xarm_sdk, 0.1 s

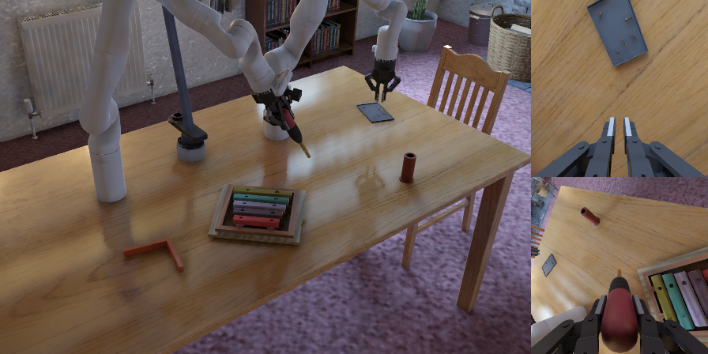R 384 104 275, 8 49 -87, 44 -80 -41, 35. L 268 634 158, 0 0 -100, 70 71 0, 11. Camera 1622 -916 1126, -66 51 -55, 60 80 2
right.set_servo_cartesian([383.7, 104.4, 275.2, -154.7, -16.3, 21.3])
right.set_gripper_position(347)
left.set_servo_cartesian([267.6, 633.9, 158.2, 180.0, 0.4, 135.3])
left.set_gripper_position(110)

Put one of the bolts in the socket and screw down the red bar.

right.set_servo_cartesian([383.7, 104.6, 276.7, -154.5, -16.3, 21.2])
right.set_gripper_position(0)
left.set_servo_cartesian([226.1, 671.3, 150.2, 179.9, 0.2, 135.3])
